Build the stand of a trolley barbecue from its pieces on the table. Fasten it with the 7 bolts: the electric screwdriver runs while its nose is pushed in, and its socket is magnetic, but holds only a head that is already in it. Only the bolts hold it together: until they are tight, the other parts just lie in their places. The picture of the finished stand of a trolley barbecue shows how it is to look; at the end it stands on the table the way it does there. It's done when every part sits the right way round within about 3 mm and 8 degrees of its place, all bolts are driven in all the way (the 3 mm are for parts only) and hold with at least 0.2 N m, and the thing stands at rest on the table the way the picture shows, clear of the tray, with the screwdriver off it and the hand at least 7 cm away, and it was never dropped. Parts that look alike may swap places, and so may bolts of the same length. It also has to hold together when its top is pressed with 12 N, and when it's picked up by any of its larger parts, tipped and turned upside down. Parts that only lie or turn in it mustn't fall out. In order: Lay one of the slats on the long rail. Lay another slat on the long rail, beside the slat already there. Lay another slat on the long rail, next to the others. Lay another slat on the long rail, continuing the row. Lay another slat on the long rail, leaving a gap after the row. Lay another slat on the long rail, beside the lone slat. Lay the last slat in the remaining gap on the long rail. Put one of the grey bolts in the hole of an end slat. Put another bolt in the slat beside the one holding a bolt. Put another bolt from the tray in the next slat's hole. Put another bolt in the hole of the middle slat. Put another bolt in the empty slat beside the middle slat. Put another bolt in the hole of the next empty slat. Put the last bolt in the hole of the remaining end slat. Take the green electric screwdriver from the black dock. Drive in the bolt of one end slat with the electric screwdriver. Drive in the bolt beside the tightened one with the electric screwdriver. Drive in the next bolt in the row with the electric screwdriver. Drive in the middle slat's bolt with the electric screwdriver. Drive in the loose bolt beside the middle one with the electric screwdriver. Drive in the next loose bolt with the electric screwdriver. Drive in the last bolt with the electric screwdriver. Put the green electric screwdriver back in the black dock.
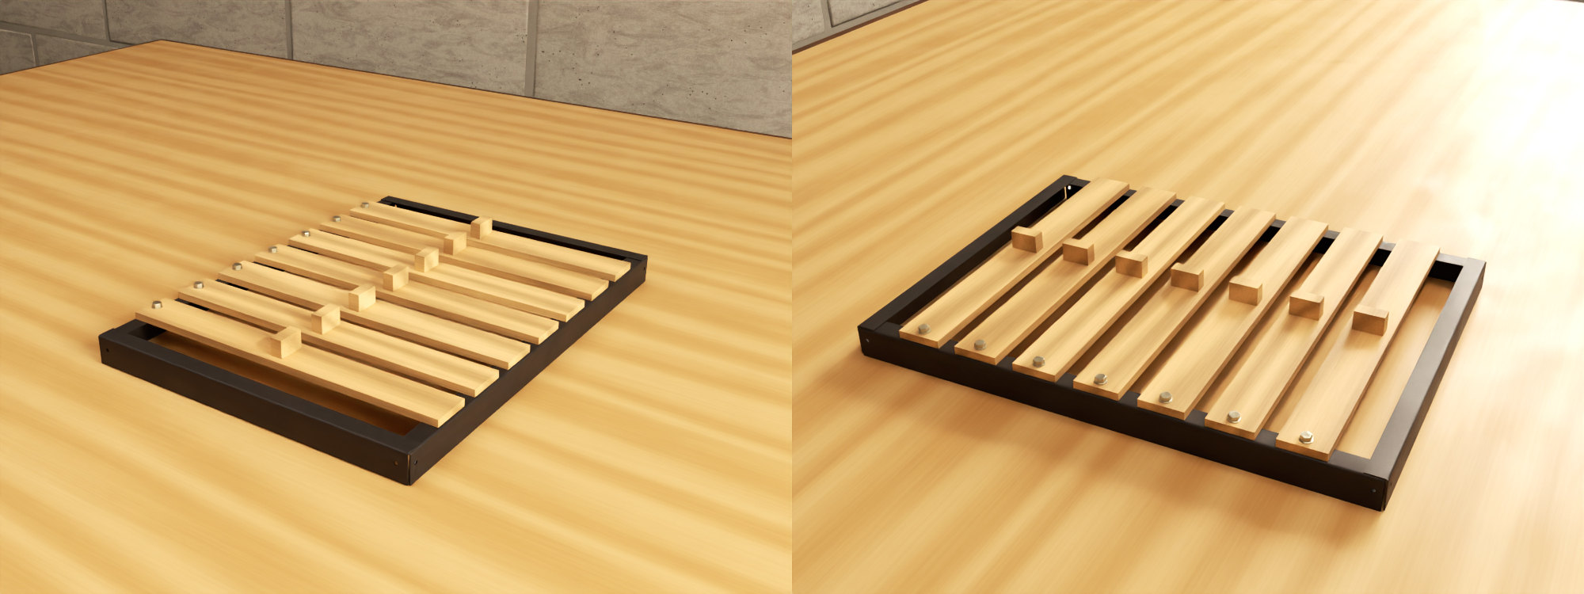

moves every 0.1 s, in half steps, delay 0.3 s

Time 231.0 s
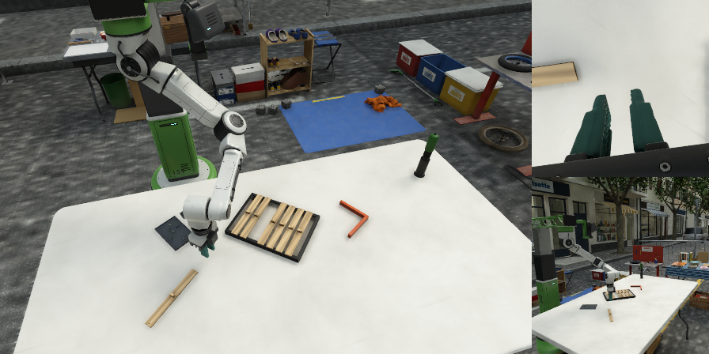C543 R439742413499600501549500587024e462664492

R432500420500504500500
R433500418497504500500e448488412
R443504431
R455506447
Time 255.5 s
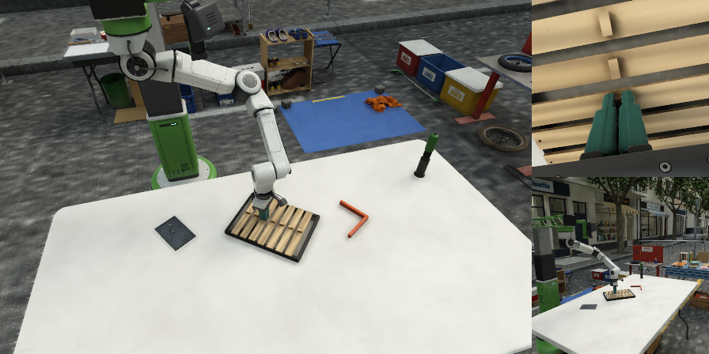C543 R490750460500600499457499410007e476641524

R500504500
R500500500
hold
hold
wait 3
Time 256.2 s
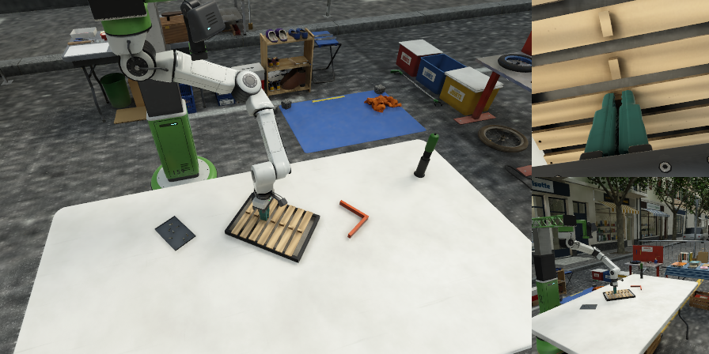C543 R490750460500600499457499410007e476641525

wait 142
R498498499
R498496499497500500500
hold
R501498498
R501500498
R500502500
R499502502
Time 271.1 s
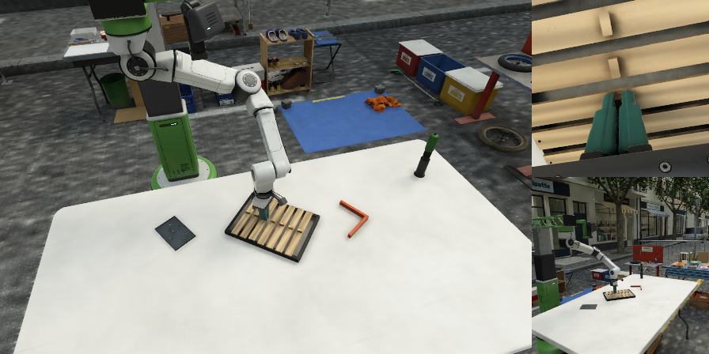C543 R490750460500600497457498410007e476641525

R499504502
hold
R500504500
R500500500
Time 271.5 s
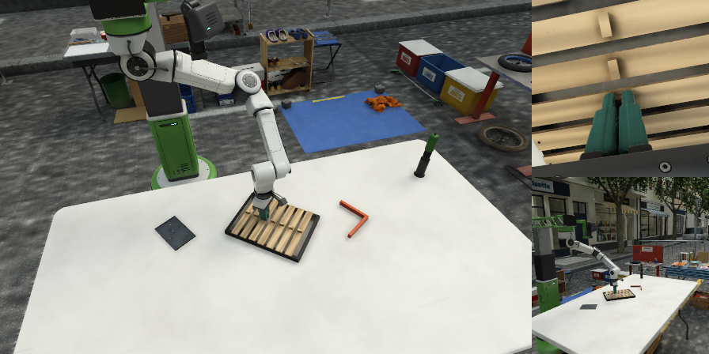C543 R490750460500600498457498410007e476641525

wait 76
R500500500500500500517
hold
hold
hold
hold
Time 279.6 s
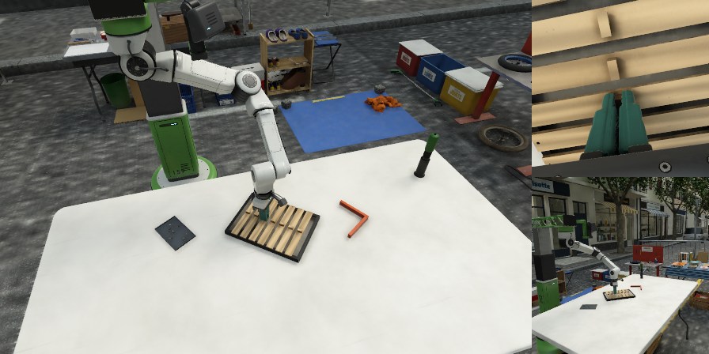C543 R490750459500600498457498410007e476642525

R500498500
hold
hold
hold
